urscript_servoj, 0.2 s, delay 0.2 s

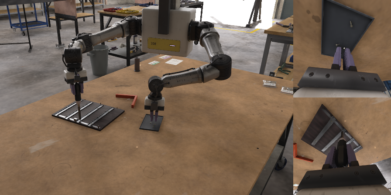R joints 78 29 -72 63 76 -95 -18, 673 -244 177, 3 3 -100, 76 -65 0, 27. L joints 75 27 -95 91 68 -77 -97, 555 108 40, 13 3 -99, -26 97 0, 10. Torso joints 282. Base. Camera 1660 472 705, -85 -31 -43, -35 94 2
servoj([1.3670, 0.5093, -1.2492, 1.0969, 1.3234, -1.6514, -0.3217]) # right
rq_move(182) # right
servoj([1.3047, 0.4796, -1.6641, 1.5899, 1.1907, -1.3384, -1.6986]) # left
rq_move(229) # left
set_torso([0.282])
set_base([0.000, 0.000, 0.0000])

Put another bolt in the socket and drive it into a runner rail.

servoj([1.3679, 0.5130, -1.2474, 1.1013, 1.3235, -1.6516, -0.3211]) # right
rq_move(255) # right
rq_move(228) # left
set_base([0.000, 0.000, 0.0002])
